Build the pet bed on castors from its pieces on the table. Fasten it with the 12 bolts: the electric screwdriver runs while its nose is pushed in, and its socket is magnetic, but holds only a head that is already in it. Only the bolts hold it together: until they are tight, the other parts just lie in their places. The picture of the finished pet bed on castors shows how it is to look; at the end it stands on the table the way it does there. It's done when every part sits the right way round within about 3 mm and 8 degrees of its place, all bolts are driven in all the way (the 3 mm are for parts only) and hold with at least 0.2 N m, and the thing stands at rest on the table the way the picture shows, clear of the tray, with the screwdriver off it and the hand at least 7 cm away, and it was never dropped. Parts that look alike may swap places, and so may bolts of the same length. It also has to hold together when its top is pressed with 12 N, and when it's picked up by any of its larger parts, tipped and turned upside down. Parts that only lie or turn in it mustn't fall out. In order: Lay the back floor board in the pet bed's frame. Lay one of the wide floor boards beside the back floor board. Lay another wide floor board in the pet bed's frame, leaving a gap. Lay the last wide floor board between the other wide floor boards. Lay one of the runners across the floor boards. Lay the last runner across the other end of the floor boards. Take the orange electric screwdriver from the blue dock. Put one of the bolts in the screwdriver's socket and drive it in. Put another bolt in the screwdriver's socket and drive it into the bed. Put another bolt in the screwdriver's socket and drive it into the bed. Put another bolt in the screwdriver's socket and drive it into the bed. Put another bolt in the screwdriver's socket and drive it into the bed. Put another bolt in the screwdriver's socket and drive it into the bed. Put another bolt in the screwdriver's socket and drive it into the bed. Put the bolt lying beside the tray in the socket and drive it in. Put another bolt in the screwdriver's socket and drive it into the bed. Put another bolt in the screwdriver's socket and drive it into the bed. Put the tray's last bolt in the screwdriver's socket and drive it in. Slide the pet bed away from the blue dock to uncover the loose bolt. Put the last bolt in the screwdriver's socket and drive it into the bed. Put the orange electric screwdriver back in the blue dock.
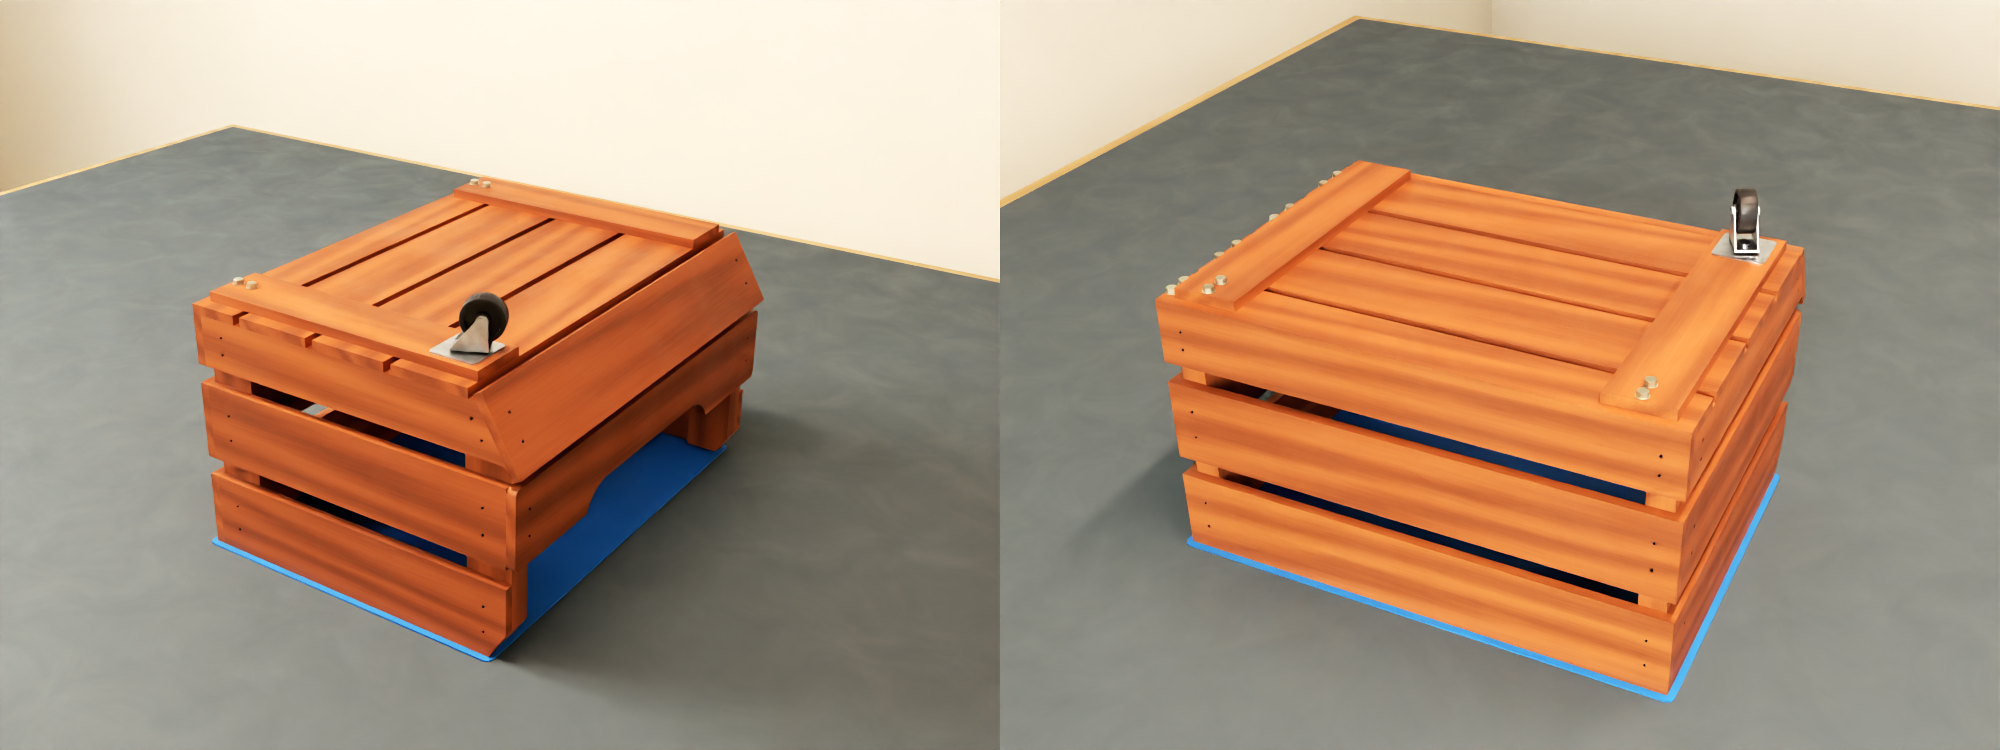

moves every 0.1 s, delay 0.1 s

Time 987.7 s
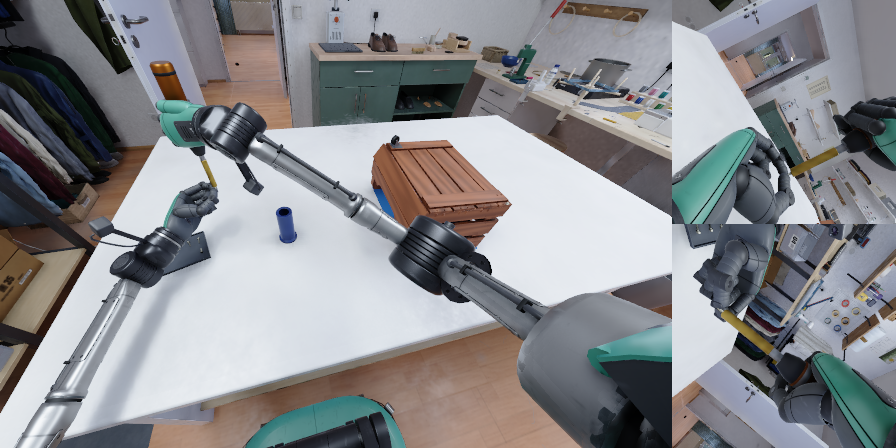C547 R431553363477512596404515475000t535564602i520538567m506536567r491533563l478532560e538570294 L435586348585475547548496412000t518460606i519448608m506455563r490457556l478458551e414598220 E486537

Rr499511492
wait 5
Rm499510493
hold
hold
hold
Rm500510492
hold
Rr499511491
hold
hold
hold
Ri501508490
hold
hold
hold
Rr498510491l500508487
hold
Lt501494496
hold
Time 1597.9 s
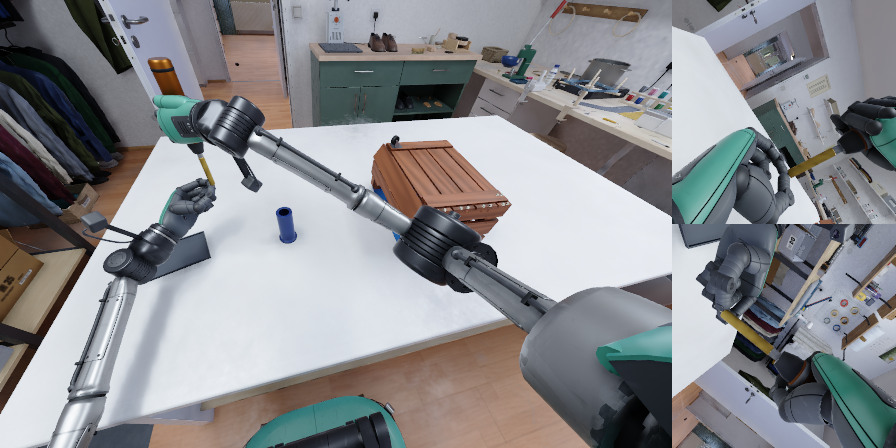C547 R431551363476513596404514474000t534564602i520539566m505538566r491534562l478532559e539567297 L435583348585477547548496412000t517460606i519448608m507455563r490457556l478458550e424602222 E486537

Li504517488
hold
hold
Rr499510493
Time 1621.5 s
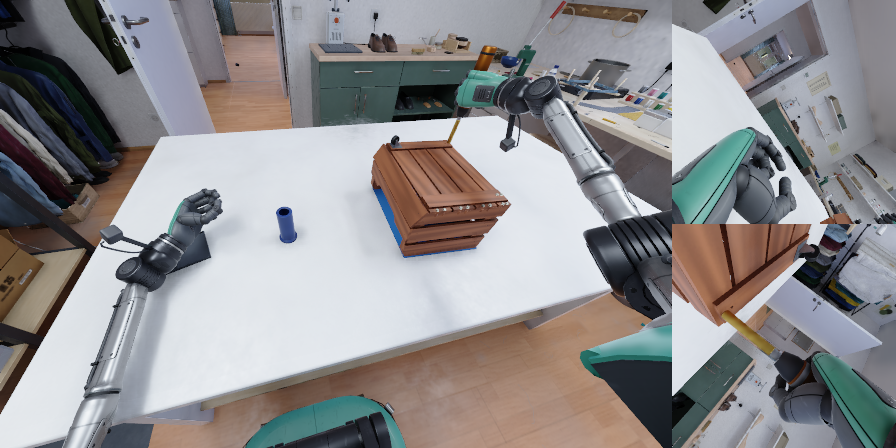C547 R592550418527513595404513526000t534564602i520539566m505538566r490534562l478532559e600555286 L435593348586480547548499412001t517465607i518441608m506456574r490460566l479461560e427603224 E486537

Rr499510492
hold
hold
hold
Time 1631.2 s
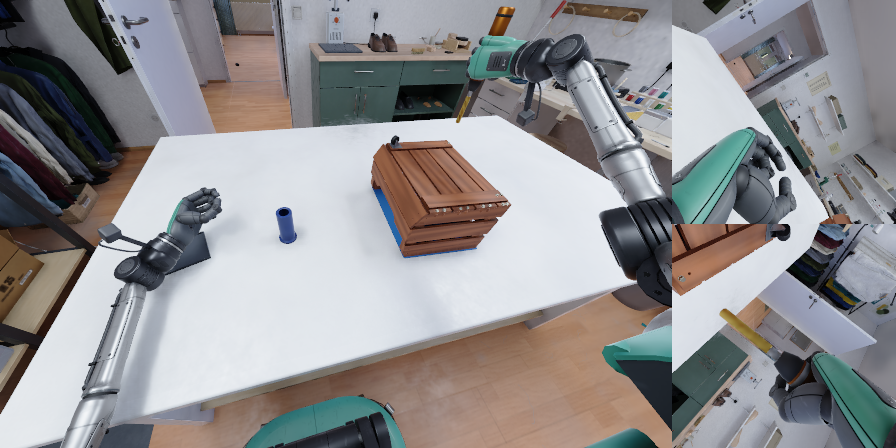C547 R592534418527512595404514526000t534564602i520539566m505538566r491534562l478532559e601549287 L435591348586481547548499412001t517465607i518441608m506456574r490460566l479461560e426603223 E486537

L500494500
L500496499
hold
hold
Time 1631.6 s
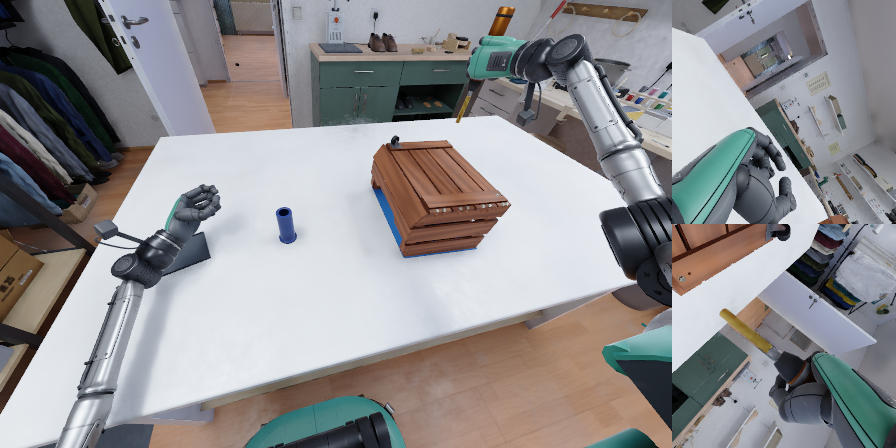C547 R592534418527512595404514526000t534564602i520539566m505538566r491534562l478532559e601549287 L435589348586481547548499412001t517465607i518441608m506456574r490460566l479461560e425602223 E486537

Rl500507489
hold
L500499500
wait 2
Lt501499500i500498501
Lt515497504i498482509m499502510r500501504
Lt536480501i501451510m498478542r499496528l500501510
Ri501507490 Lt545464491i508430495m496428548r494460553l493483538
Lt535451476i512435479m500394518r488407536l478442541
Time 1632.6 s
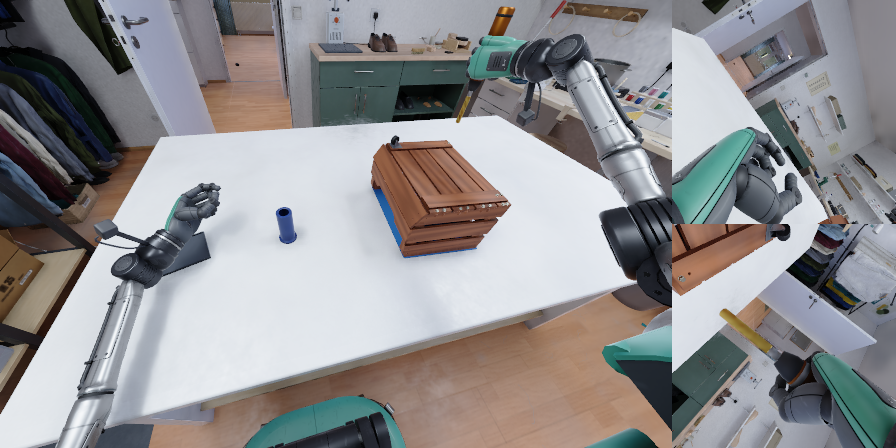C547 R592534418527512595404514526000t534564602i520539566m505538566r491534562l478532559e601549287 L435589348586481547548499412012t542456611i517408620m505450603r490461583l479462566e425602223 E486537

Lt518463477i511460475m501408483r489402504l472418513
Lt501478485i510485485r493434478l476435488
Lt498493495i507495493m501485484l492470481
Lr499490489l498490488
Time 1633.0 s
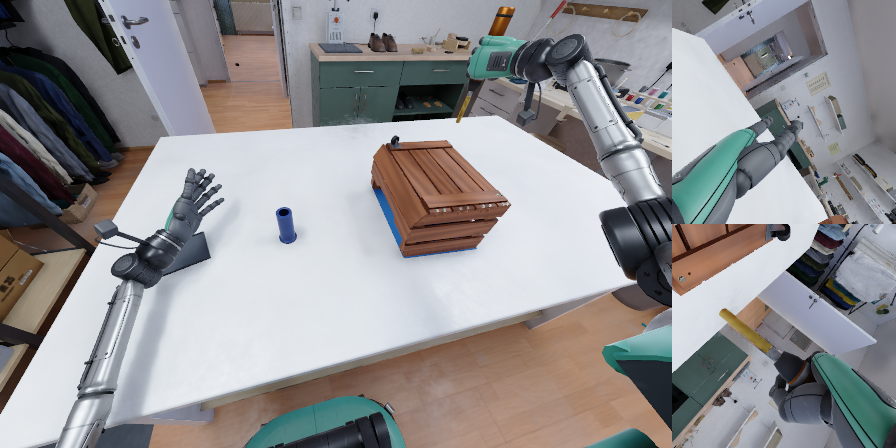C547 R592534418527512595404514526000t534564602i520539566m505538566r491534562l478532559e601549287 L435589348586481547548499412046t569412587i532357597m505346602r478359602l451383590e425602223 E486537

hold
hold
hold
Li499503504m500504504r500503504l501505506
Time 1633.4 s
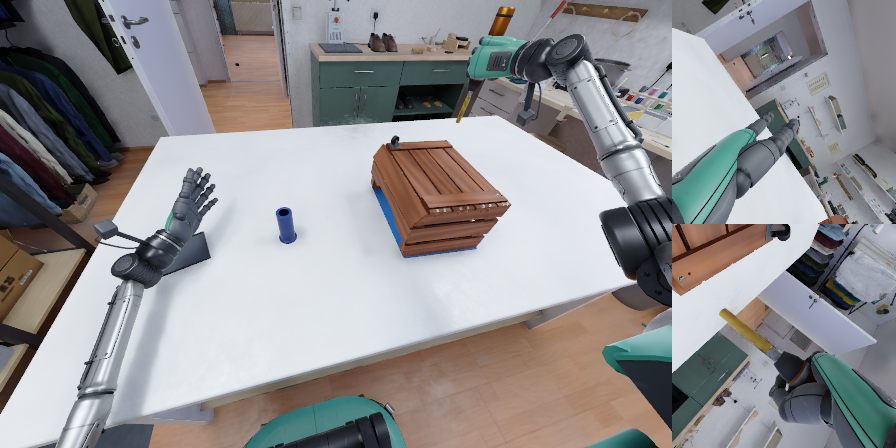C547 R592534418527512595404514526000t534564602i520539566m505538566r491534562l478532559e601549287 L435589348586481547548499412049t568412586i535354593m505343598r477352594l450376582e425602223 E486537

Li499505506m500505506r501504505
Ri500508491l501508489 Li499504505
Rr499510493 Li500504504m500503504r500503503l501501502
Li500501500m500501501r500499499l501502502
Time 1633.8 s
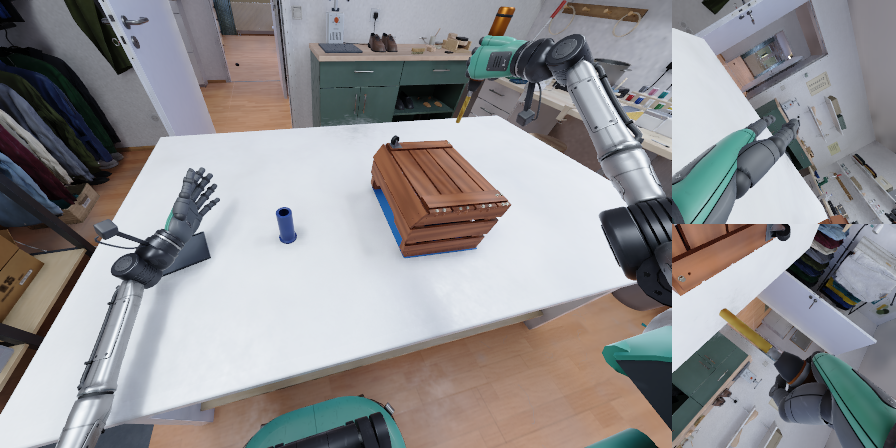C547 R592534418527512595404514526000t534564602i520539566m505538566r491534562l478532559e601549287 L435589348586481547548499412044t568412586i534359599m505348604r478357599l452381588e425602223 E486537

Lt499499500i500501501m500501501r500501501l501502503
Lt501500500m500501501r500502502l500499500
hold
Lt500501500i500501501
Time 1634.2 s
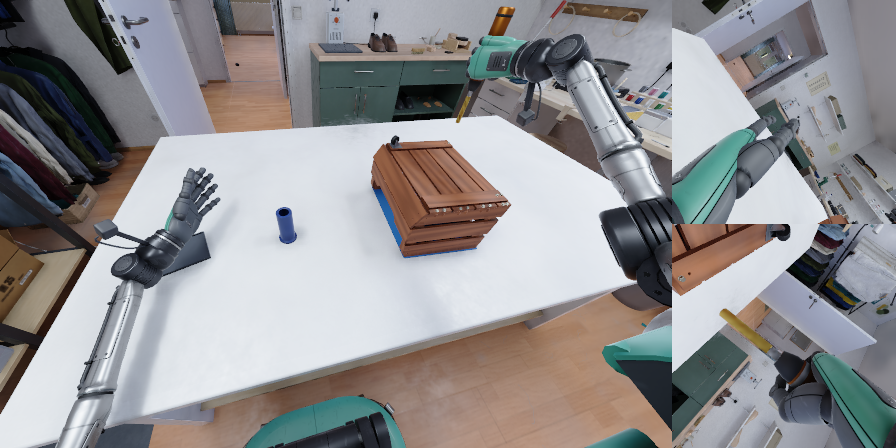C547 R592534418527512595404514526000t534564602i520539566m505538566r491534562l478532559e601549287 L435589348586481547548499412043t569412587i534359600m505350606r478358601l452381588e425602223 E486537

Rl500507490
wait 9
Ri501507491r499510492
hold
Rm500509492
hold
hold
Rl500507489
hold
Rm500510493
hold
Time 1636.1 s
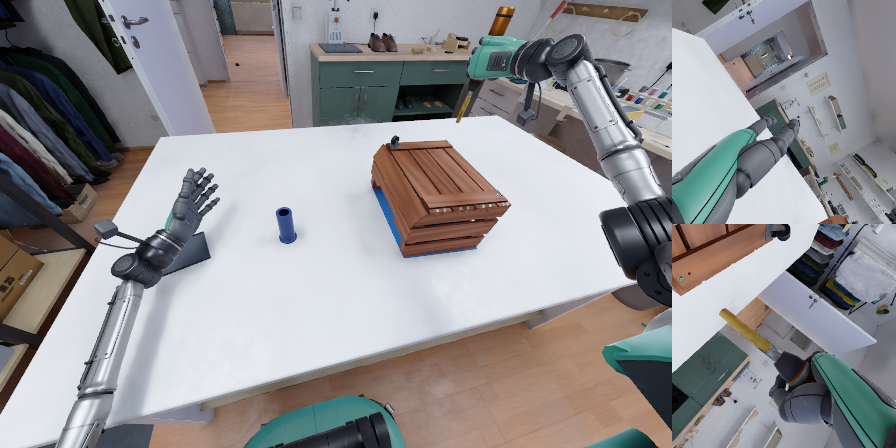C547 R592534418527512595404514526000t534564602i520539566m505538566r491534562l478532559e601549287 L435589348586481547548499412043t568413586i534360600m505350606r478359601l452381588e425602223 E486537

hold
hold
hold
hold
Rr498510492
Rl501507489
hold
hold
hold
hold
Rl500507489
hold
Ri500508490
hold
Rm499510493
Rr499510492
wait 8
Rm500510493
hold
hold
hold
hold
hold
hold
hold
Rr499510493
hold
hold
hold
hold
Rl501507489
hold
Rr499510492 Lt500499500
Lt499496497i498499499
Rm500509492 Lt497493495i496498498m500499498r501499499l501500500
Lt493488490i494497497m499498497r503498498l504499499
Lt490489492i495497497m499497496r504497497l506497497
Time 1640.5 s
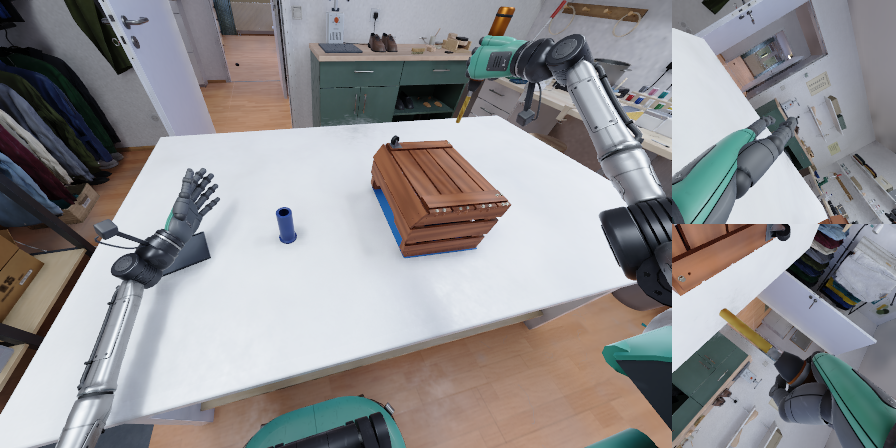C547 R592534418527512595404514526000t534564602i520539566m506537566r491534562l478532559e601549287 L435589348586481547548499412037t566406581i530358599m505349604r479358600l453381588e425602223 E486537

Lt492492493r504497497l506496497
Rl500507489 Lt493495497l504497498
Rm500510493
Ll501500499
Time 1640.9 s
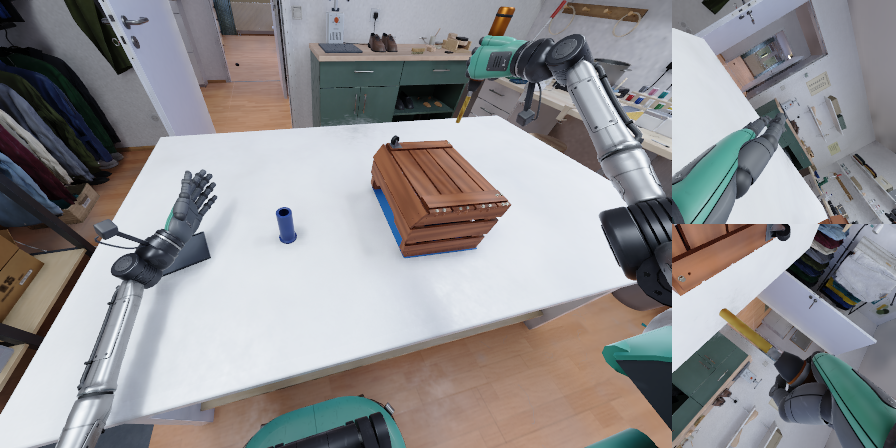C547 R592534418527512595404514526000t534564602i520539566m506537566r491534562l478532559e601549287 L435589348586481547548499412030t557397575i527357597m504347602r483355597l460377585e425602223 E486537

Ri501507491 Ll500499498
Ll500500499
hold
Ll500501501
hold
hold
hold
hold
hold
hold
Rm499510493
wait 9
Ri500508490
Rm500510493
hold
hold
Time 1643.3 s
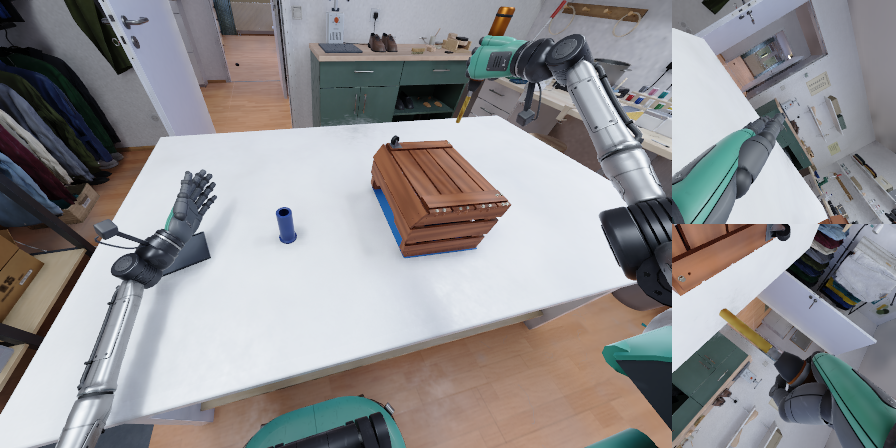C547 R592534418527512595404514526000t534564602i520539566m505538566r490534562l478532559e601549287 L435589348586481547548499412030t556397575i527357597m504347602r483355597l460377585e425602223 E486537

hold
hold
Rr498510493
hold
Rl501507489
hold
hold
hold
Rr499510492
hold
hold
hold
Rl500507489
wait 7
Rm500509492
hold
hold
hold
hold
Rm500510493
hold
hold
hold
hold
hold
hold
Ri501508491
Rr499510492
Rl501507489
hold
Rm499510493
hold
hold
hold
hold
hold
hold
Rr499510493l500507489
hold
hold
hold
hold
Rm500510493
hold
hold
hold
hold
Rr499510492
hold
hold
hold
L504498501499501503500
Ri500507490 L511495503497502506500
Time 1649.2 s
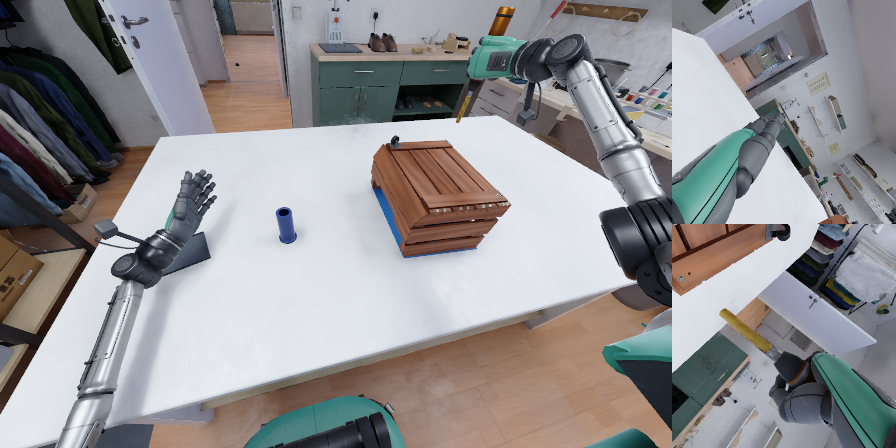C547 R592534418527512595404514526000t534564602i520539566m505538566r491534562l478532559e601549287 L435589348586481547547499412030t556397575i527357597m504347602r483355597l460377585e425602223 E486537

L520492507493505511500e470488503
L528490509490506516500
L529489509490505520500
Rm500509492 L527489508491502522500
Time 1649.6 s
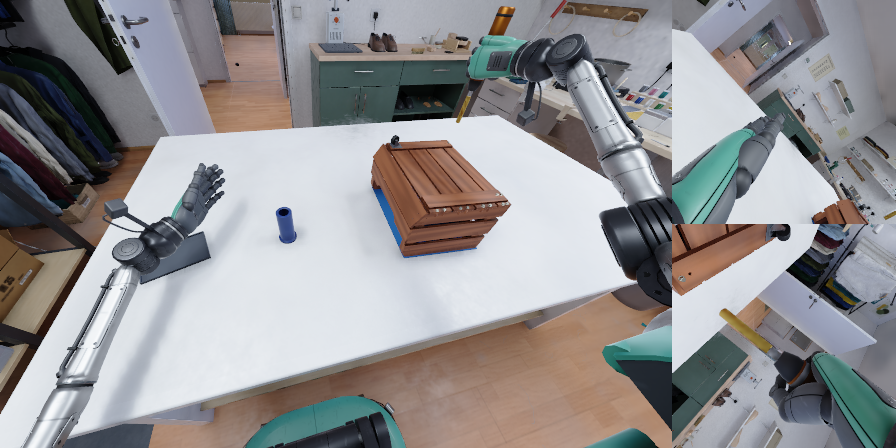C547 R592534418527512595404514526000t534564602i520539566m505538566r491534562l478532559e601549287 L445587351591502542542498409030t556397575i527357597m504347602r483355597l460377585e410595226 E486537

L521489506493498523500
L515487504496494523500
L509485501501491522500
Rm500510493 L505483499505490520500
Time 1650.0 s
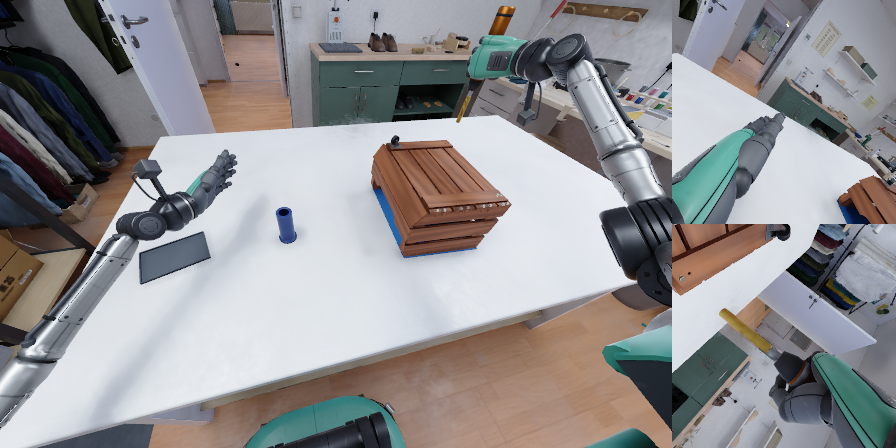C547 R592534418528512595404514526000t534564602i520539566m506537566r491534562l478532559e601549287 L453583354583534544545504411030t556397575i527357597m504347602r483355597l460377585e405590231 E486537

Rr498510492 L501486497506492515500
L500489497505495510500
L500494498503498505500
Rl501507489
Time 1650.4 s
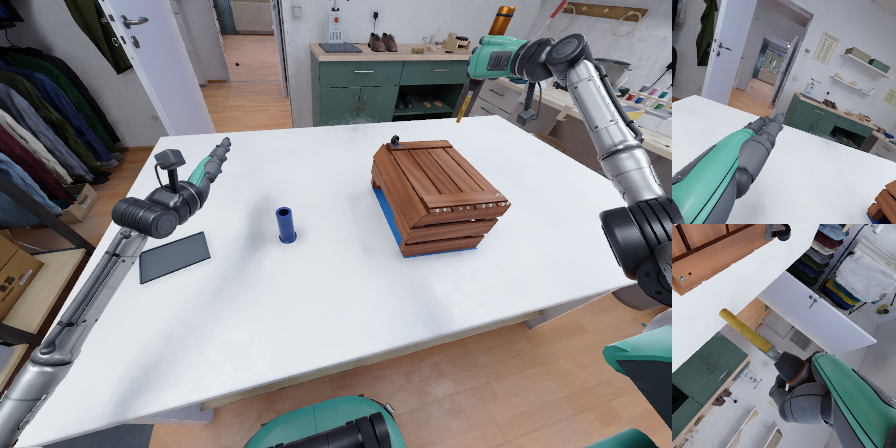C547 R592534418527512595404514526000t534564602i520539566m506537566r490534562l478532559e601549287 L453578353571545554551520417030t556397575i527357597m504347602r483355597l460377585e408592230 E486537

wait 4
Ri500508491
Rm499510493
Rr499510493
B500498500
B500492500
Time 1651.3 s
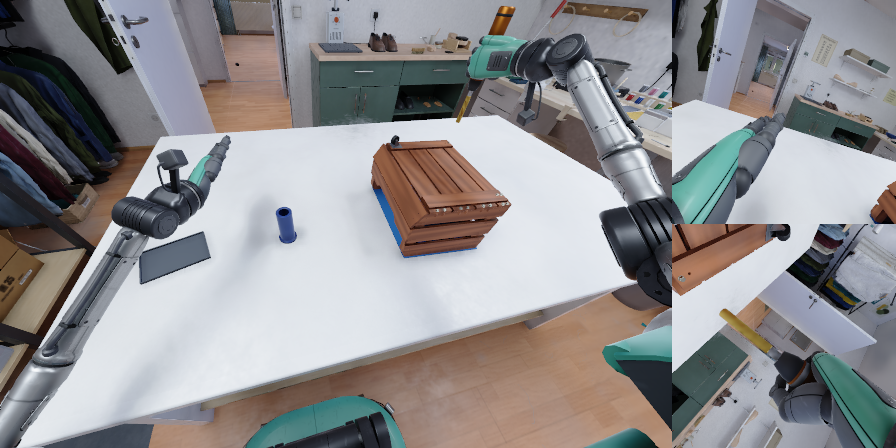C547 R592534418527512595404514526000t534564602i520539566m505538566r490534562l478532559e601549287 L453578353571545555551521417030t556397575i527357597m504347602r483355597l460377585e409592230 E486537

Rl500507489 B500483500
B500473500
Ri501508491 B500464500
B500457500
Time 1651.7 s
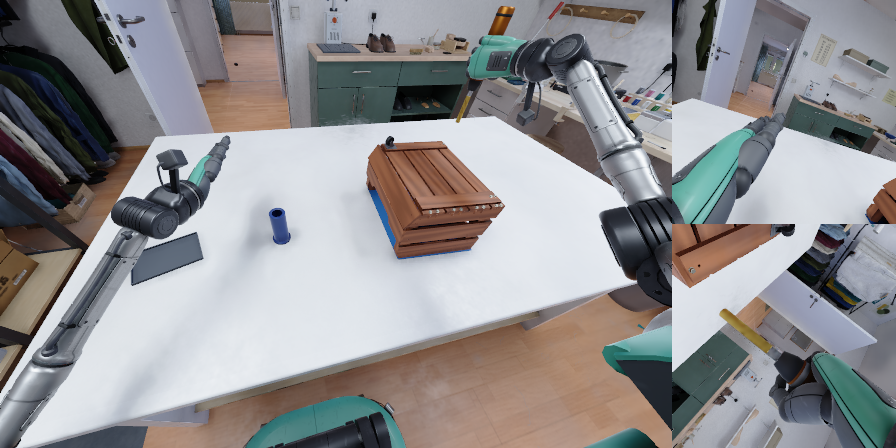C547 R592533418528512595404514526000t534564602i520539566m505538566r490534562l478532559e603549288 L453578353571545555551521417030t556397575i527357597m504347602r483355597l460377585e411592231 E486537

B500451501
Rm500510493 B500445501
Rr499510492 B500441500
B500439500
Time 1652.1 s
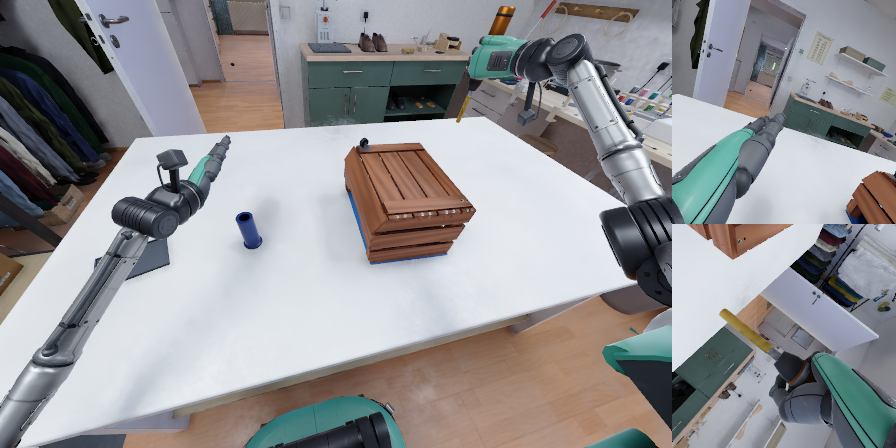C547 R592533418528512595404514526000t534565602i520539566m505538566r490534562l478532559e604549288 L453578353571545555551521417030t556397575i527357597m504347602r483355597l460377585e412592231 E486537

L501499500 B500438500
B500438501
B500441500
Ri501507490 B500445500
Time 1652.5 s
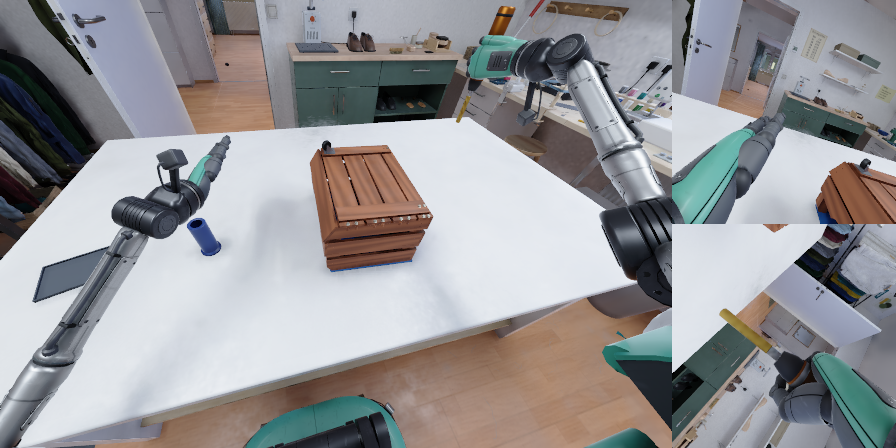C547 R592534417527512595404514526000t534565602i520539566m505538566r491534562l478532559e603549288 L453578353571545555551521417030t556397575i527357597m504347602r483355597l460377585e411592231 E486537

B500450500
B501456501
B501464500
Rl501507489 B500472500
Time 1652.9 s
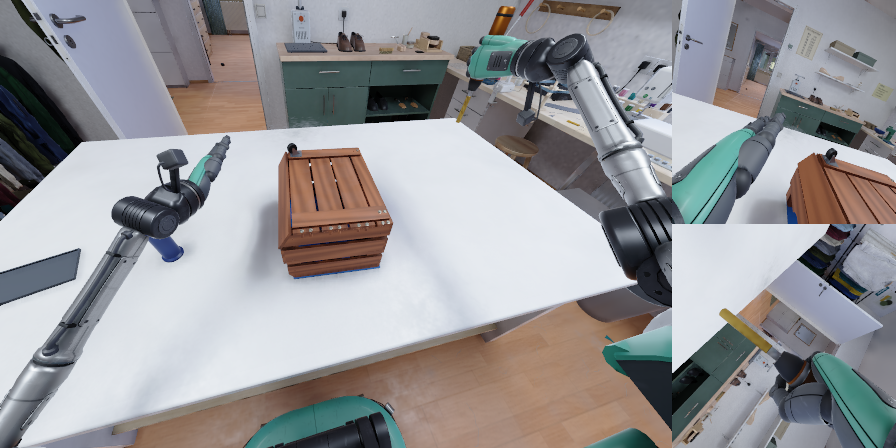C547 R592534417527512595404514526000t534564602i520539566m505538566r491534562l478532559e601549287 L453578354571545555551521417030t556397575i527357597m504347602r483355597l460377585e409592231 E486537

B499481500
hold
hold
hold
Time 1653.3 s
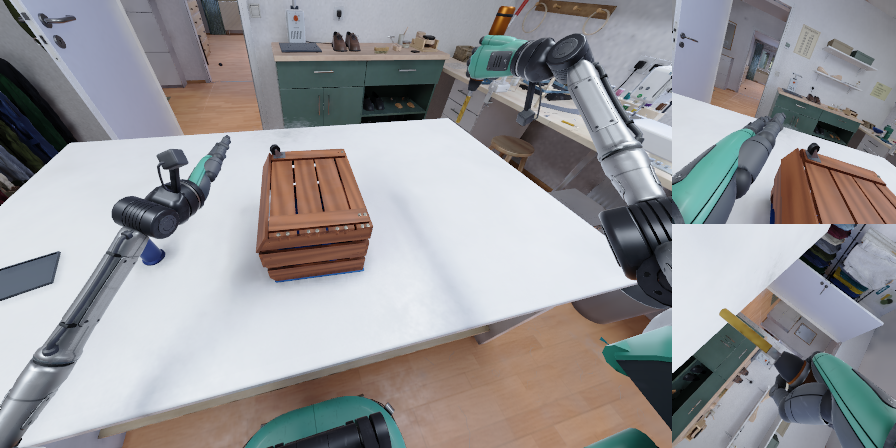C547 R592534417527512595404514526000t534564602i520539566m505538566r491534562l478532559e600549287 L453578354570545555551521417030t556397575i527357597m504347602r483355597l460377585e407592230 E486537

Ri500508491
hold
Rm500509492
Rl500507489
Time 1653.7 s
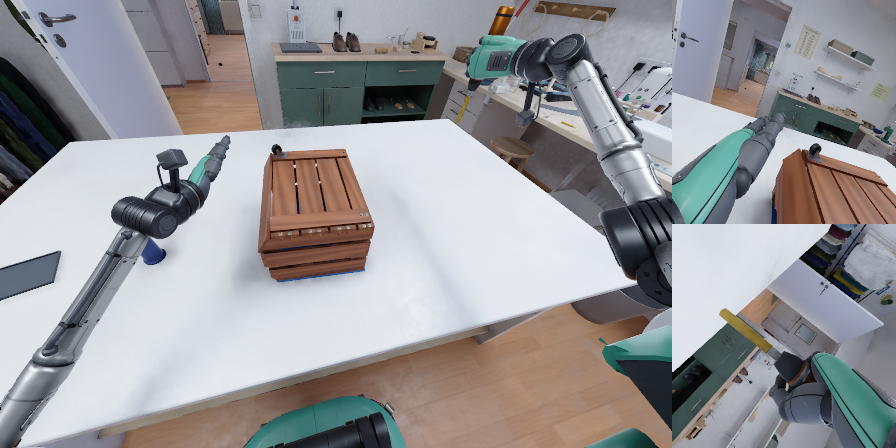C547 R592534418527512595404514526000t534564602i520539566m505538566r491534562l478532559e600549287 L453578353571545555551521417030t556397575i527357597m504347602r483355597l460377585e408592230 E486537

hold
hold
hold
Rm500510493
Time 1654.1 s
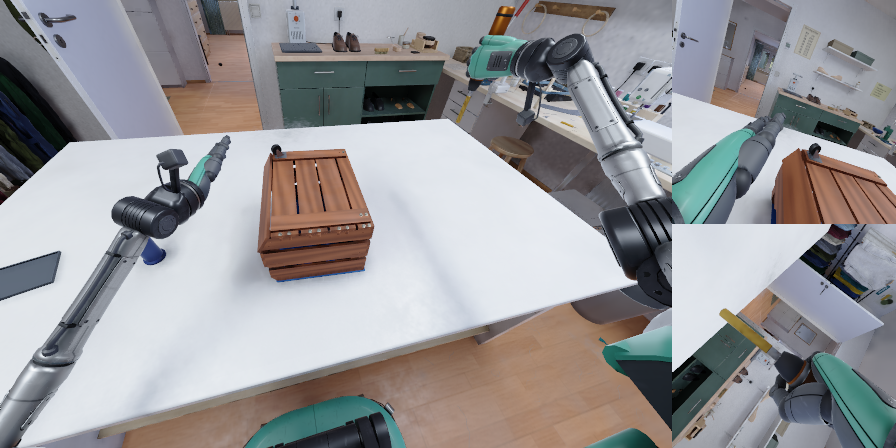C547 R592534418527512595404514526000t534564602i520539566m506537566r491534562l478532559e601549287 L453578353571545555551521417030t556397575i527357597m504347602r483355597l460377585e408592230 E486537

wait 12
Rm499510493
hold
hold
Ri501507490
hold
hold
hold
hold
hold
hold
hold
hold
Ri500508490m500510493
Rl501507489
hold
hold
hold
hold
hold
hold
L500501499
Rl500507489 L503507499
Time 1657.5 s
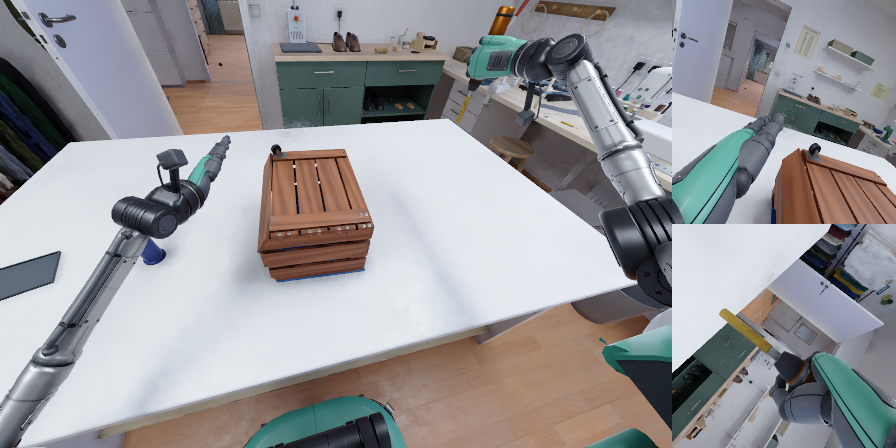C547 R592534418527512595404514526000t534564602i520539566m505538566r491534562l478532559e601549287 L453578353571545555551521417030t556397575i527357597m504347602r483355597l460377585e408592230 E486537

L506514498
L511525497500499500500
L513530497
L512528497
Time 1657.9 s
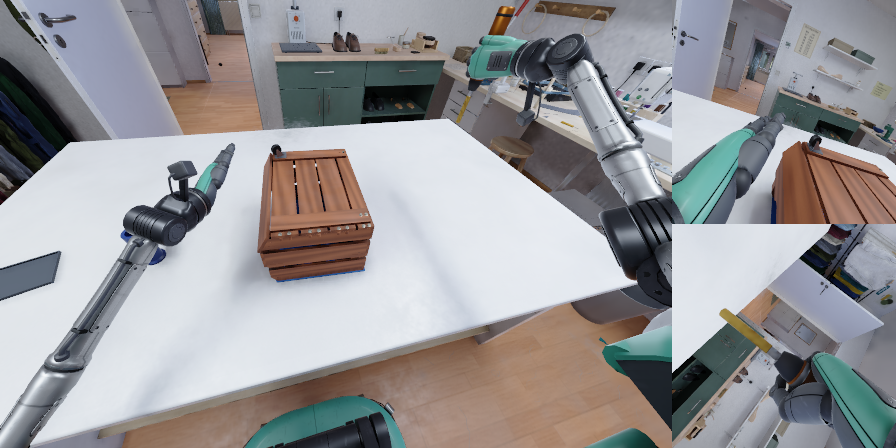C547 R592534418527512595404514526000t534564602i520539566m505538566r491534562l478532559e601549287 L456586353570545555552520417030t556397575i527357597m504347602r483355597l460377585e413596227 E486537

L508518498
L504508499
hold
hold
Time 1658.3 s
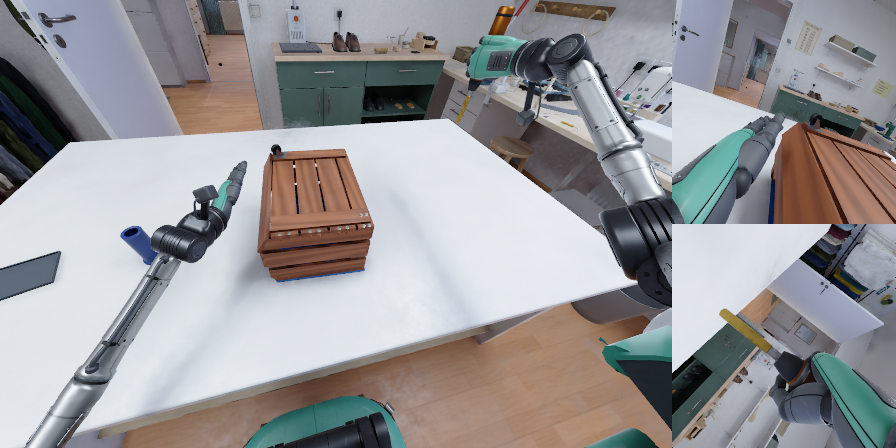C547 R592534418527512595404514526000t534564602i520539566m505538566r491534562l478532559e601549287 L459593352570545555552521417030t556397575i527357597m504347602r483355597l460377585e415598226 E486537

Ri501508491
Rm500509492
hold
hold
hold
hold
Rm500510493 L500500499
hold
hold
hold
hold
Ri500508491
hold
hold
hold
hold
Rl501507489
hold
hold
Rm499510493
hold
hold
hold
Ri501507490
hold
Rl500507489
Rr498510493
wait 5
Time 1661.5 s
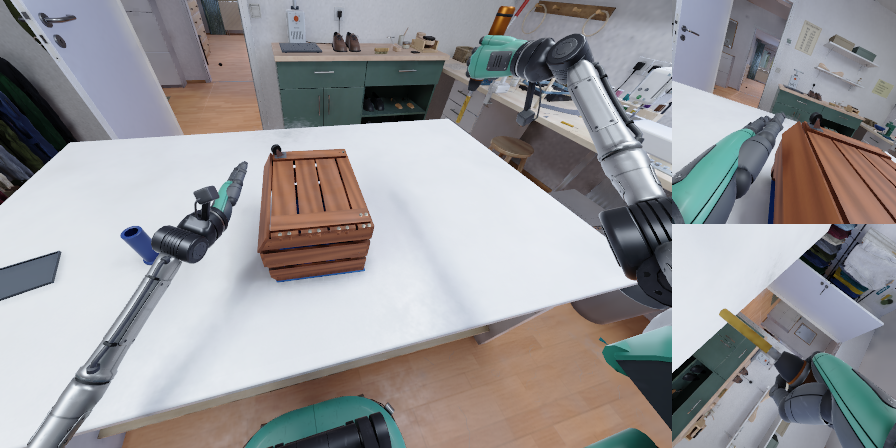C547 R592534418527512595404514526000t534564602i520539566m505538566r490534562l478532559e601549287 L459593352570545555552521417030t556397575i527357597m504347602r483355597l460377585e415598226 E486537

Rm500510493
Rr499510492
hold
hold
Ri500508491
hold
hold
hold
hold
hold
hold
Rm500509492
Rr499510493
hold
hold
hold
hold
Rm500510493r499510492
hold
hold
Ri501507490
Rl501507489
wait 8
Rl500507489
hold
Ri500508491
hold
Rm499510493
hold
hold
hold
L501499500
L502499501
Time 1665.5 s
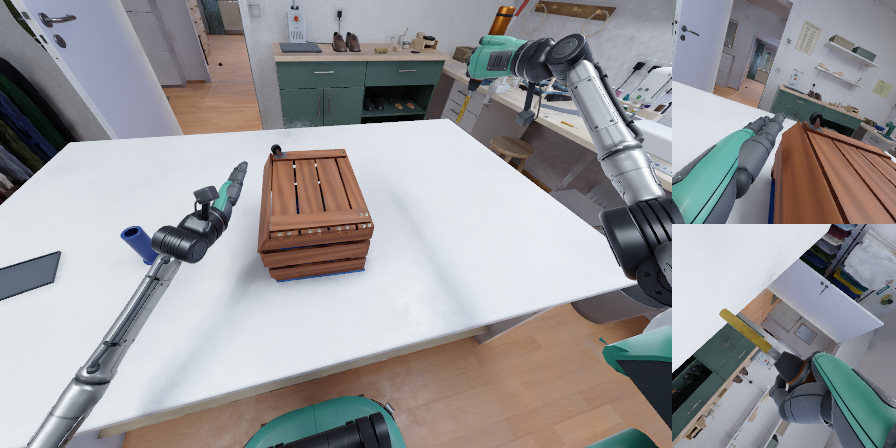C547 R592534418527512595404514526000t534564602i520539566m505538566r491534562l478532559e601549287 L459593352570545555552521417030t556397575i527357597m504347602r483355597l460377585e416598226 E486537

L506499502
L509499502
L511500502
L511500502
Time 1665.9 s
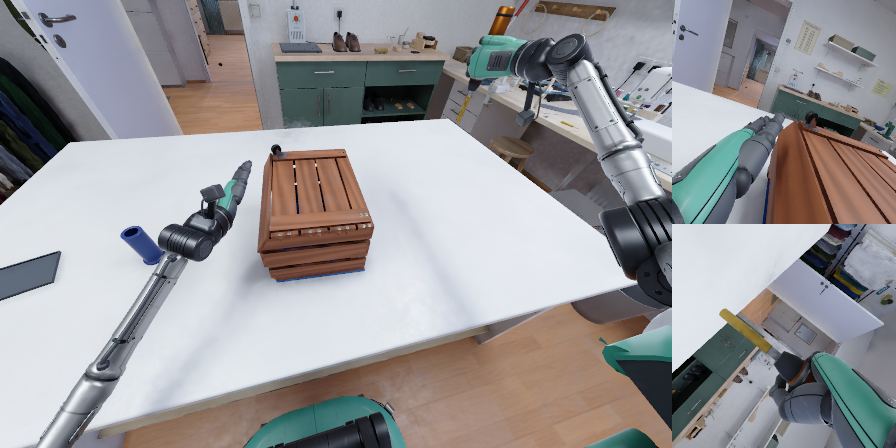C547 R592534418527512595404514526000t534564602i520539566m505538566r491534562l478532559e601549287 L463593353570545555552521417030t556397575i527357597m504347602r483355597l460377585e418599227 E486537

L509499502
L506499501
hold
Rm500510493
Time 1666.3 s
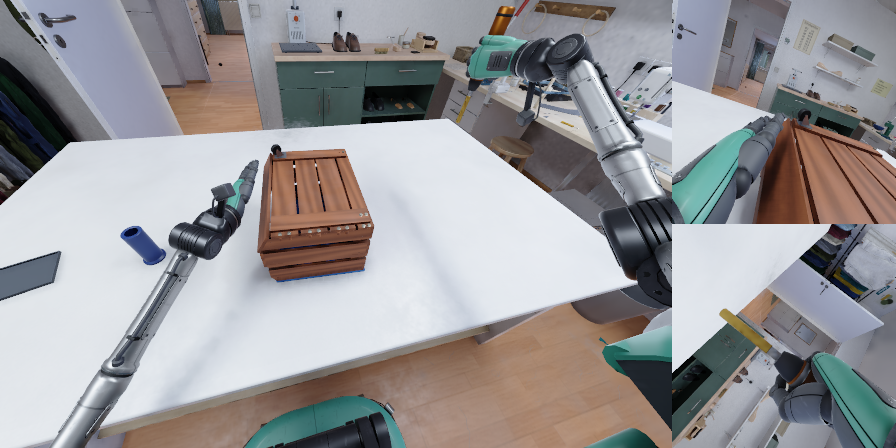C547 R592534418527512595404514526000t534564602i520539566m505538566r491534562l478532559e601549287 L465593354570545555552521417030t556397575i527357597m504347602r483355597l460377585e421599228 E486537

L500499499
hold
hold
Ri501507490
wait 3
L502499500
L504500500
L504500500
